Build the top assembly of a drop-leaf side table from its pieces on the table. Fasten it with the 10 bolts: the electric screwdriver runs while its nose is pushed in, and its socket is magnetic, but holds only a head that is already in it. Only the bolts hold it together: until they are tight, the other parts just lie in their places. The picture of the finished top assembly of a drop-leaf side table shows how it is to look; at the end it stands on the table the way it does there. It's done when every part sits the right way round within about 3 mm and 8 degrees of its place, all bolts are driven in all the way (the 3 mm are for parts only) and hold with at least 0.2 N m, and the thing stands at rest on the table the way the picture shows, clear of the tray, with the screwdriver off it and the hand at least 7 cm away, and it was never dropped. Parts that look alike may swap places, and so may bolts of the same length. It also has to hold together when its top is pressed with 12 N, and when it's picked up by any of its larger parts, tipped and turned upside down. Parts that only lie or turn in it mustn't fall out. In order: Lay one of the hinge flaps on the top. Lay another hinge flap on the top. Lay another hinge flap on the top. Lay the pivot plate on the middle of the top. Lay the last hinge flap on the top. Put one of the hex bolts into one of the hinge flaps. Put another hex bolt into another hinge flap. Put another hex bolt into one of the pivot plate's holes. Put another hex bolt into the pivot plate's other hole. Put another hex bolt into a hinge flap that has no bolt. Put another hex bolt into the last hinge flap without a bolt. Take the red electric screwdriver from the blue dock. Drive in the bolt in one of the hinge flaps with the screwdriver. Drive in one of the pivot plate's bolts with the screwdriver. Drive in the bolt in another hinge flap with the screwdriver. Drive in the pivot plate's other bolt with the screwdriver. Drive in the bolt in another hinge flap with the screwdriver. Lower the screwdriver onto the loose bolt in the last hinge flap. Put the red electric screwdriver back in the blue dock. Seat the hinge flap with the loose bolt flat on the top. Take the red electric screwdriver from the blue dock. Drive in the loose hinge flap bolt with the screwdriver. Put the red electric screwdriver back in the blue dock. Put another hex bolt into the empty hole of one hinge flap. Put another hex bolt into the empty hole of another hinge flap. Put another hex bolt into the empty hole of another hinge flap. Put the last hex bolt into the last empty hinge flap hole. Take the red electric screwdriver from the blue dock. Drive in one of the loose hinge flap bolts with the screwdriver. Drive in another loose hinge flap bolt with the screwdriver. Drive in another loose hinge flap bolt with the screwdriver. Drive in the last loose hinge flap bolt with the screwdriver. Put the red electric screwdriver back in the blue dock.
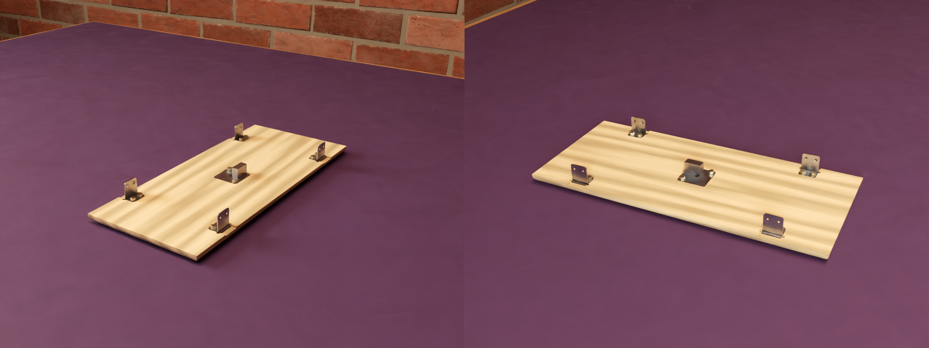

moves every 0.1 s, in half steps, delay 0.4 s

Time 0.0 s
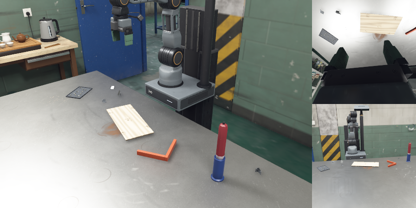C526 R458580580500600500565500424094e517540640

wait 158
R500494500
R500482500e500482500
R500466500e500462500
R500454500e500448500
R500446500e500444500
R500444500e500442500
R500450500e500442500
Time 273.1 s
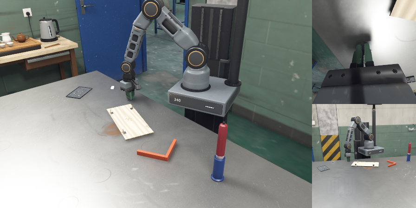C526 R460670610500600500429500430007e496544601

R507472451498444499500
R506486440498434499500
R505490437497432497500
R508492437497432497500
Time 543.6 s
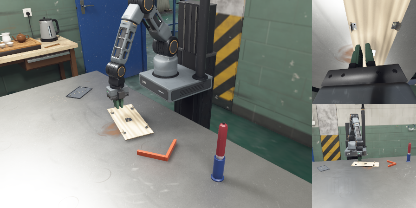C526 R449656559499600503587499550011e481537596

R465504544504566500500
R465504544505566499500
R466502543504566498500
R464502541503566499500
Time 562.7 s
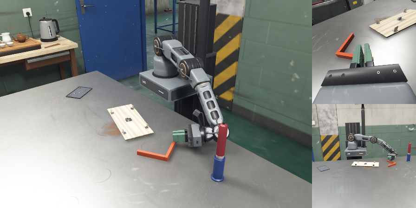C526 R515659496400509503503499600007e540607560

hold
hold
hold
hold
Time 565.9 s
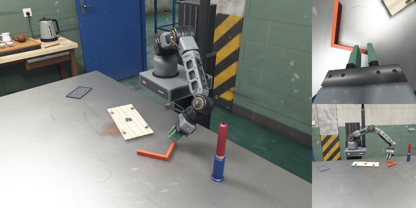C526 R514660496445583500500499600020e527568563

R516508500500498472500
R510504499499498486500
hold
R502500501501500498500
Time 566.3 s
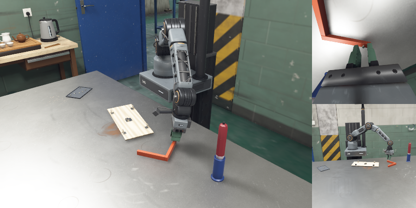C526 R519662497490600500496499600020e517561565

hold
hold
hold
hold
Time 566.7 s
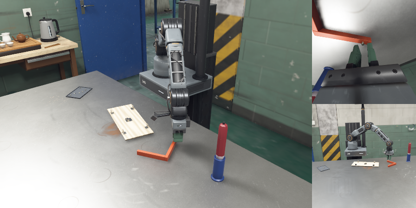C526 R521663496500600500495500600020e516562564

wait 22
R497502501
R496502500500500500496
R497502501
hold
hold
hold
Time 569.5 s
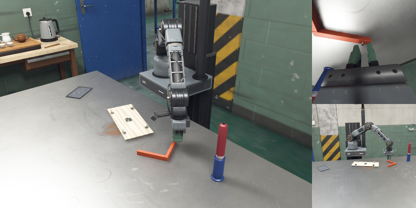C526 R520663497500600500496500600020e516562564

R500500500500500500496
hold
R500500500500500500497
hold
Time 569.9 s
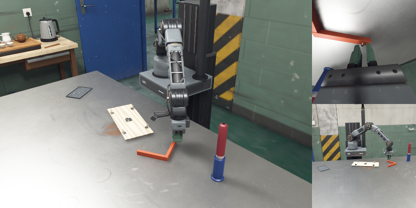C526 R520663497500600500496500600016e516562564

R500500500500500500497
hold
hold
hold
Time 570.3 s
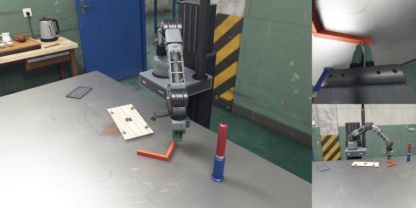C526 R520663497500600500496500600008e516562564

hold
R500500500500500500506
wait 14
R500496500
R500488500
R489480510
R467478532500502500500
R446482552500506500500
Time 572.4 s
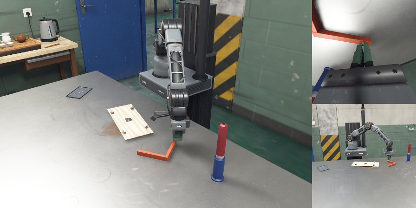C526 R520663497500600500496500600005e516562564

R435490564500506500500
R430496572502506501500
R429498577502506501500
R431498578502506501500
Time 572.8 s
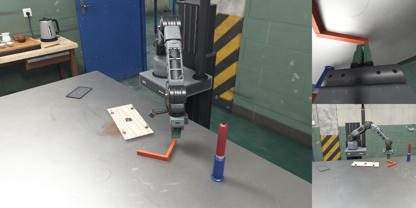C526 R516660501500600500497500600005e513555568

R429496577500506500500
R428496576500508500500
R429496574502508501500
R432498572502506501500
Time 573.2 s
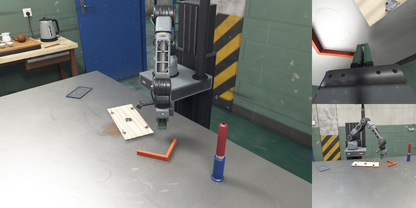C526 R501659517500600500501500600005e505546576

R440502567500506500500
R450504557
R466502538502502501500
R479500520502502501500
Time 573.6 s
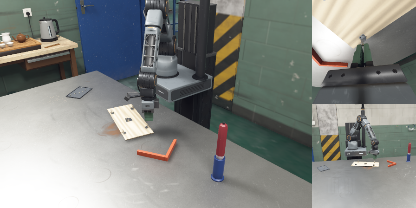C526 R486658533500600500507500600005e498540584

R490500508
hold
hold
hold
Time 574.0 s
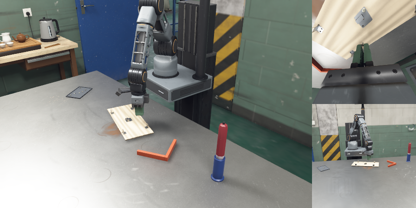C526 R476658544500600501509499600005e493538588

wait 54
R497500501
R493500500
R482502499
R475506499
R479516500
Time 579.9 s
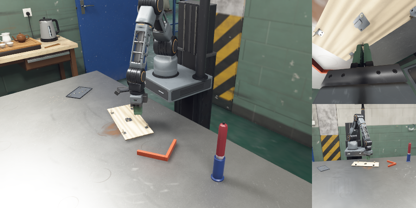C526 R476658544500600501510499600005e493538588

R487522502
R495524501
R498520499
R500514500
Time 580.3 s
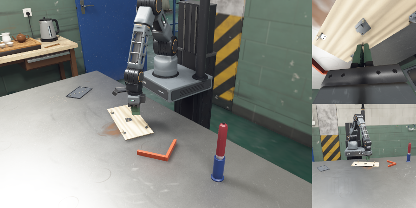C526 R472659544501600501510499600005e491539587

R500510500
hold
hold
hold
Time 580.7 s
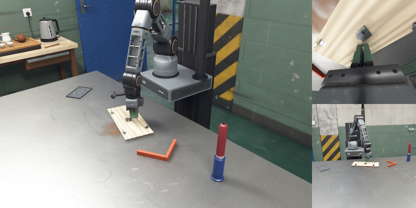C526 R471664544500600501510499600005e489542584

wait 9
R501500503
hold
R499502502
R500506500
R500506500
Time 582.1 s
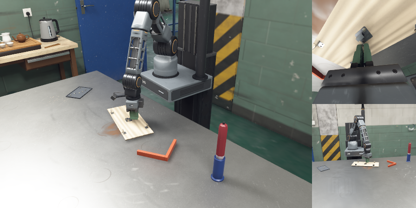C526 R471665544500600501510499600005e489542584

R499504502
R499504502
R500506500
R500508500
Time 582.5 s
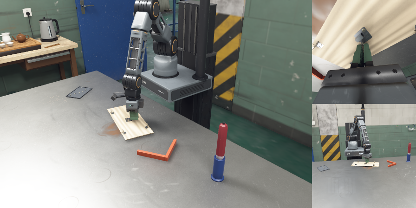C526 R471666545500600501510499600005e489543584

R500506500
R502506501
R502508501
hold
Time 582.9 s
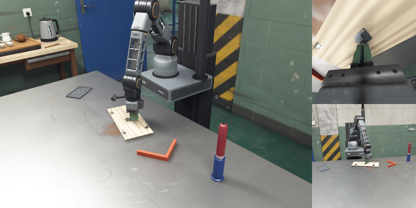C526 R471667545500600501510499600005e488543583

R500500500
hold
hold
hold
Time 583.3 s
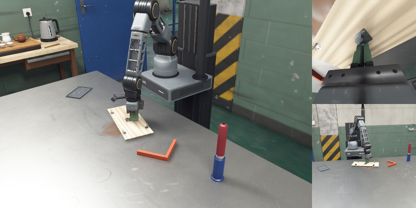C526 R471667545500600500510500600005e488543583

hold
hold
hold
hold
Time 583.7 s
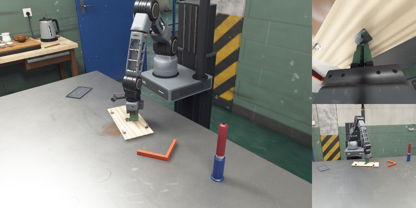C526 R471667545500600501510499600005e488544583

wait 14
R501500503
R499498502500500500514
R499500502500500500505
R500500500
hold
hold
hold
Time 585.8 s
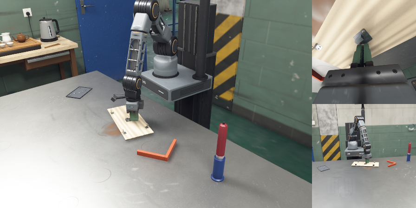C526 R471667545500600500510499600005e488543583

R500492500
R500482500
R500474500
R500472500
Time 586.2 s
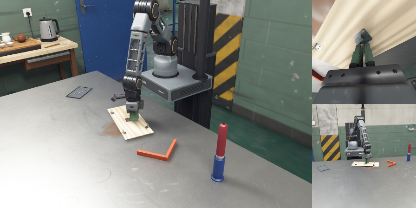C526 R471667545500600501510499600010e488543583

R501478498
hold
R500498500
hold
